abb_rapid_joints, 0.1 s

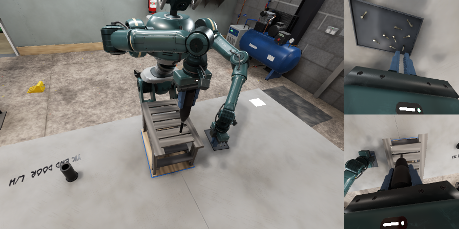R joints 110 27 -93 66 -76 103 -139, 552 -174 379, 0 0 -100, 0 -100 0, 37. L joints 88 4 -128 56 -69 58 125, 551 64 31, 0 1 -100, 98 -20 0, 12. Torso joints 403. Base. Camera 914 -435 735, -63 36 -69, 41 90 10
T_ROB_R: MoveAbsJ [110.3,26.6,-93.0,66.4,-75.8,102.9,-139.1], vmax, fine, tool0;
T_ROB_R: g_MoveTo 36.8;
T_ROB_L: MoveAbsJ [87.7,4.3,-127.9,56.3,-68.7,57.8,125.3], vmax, fine, tool0;
T_ROB_L: g_MoveTo 12.1;
Set_torso [403.1];
Set_base [0.0,0.0,0.0];

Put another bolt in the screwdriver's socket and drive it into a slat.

T_ROB_R: MoveAbsJ [110.0,27.1,-93.0,67.4,-76.0,102.4,-138.7], vmax, fine, tool0;
T_ROB_R: g_MoveTo 0.5;
T_ROB_L: MoveAbsJ [87.7,4.4,-127.9,56.3,-68.7,57.8,125.3], vmax, fine, tool0;
Set_base [0.0,-0.1,0.0];
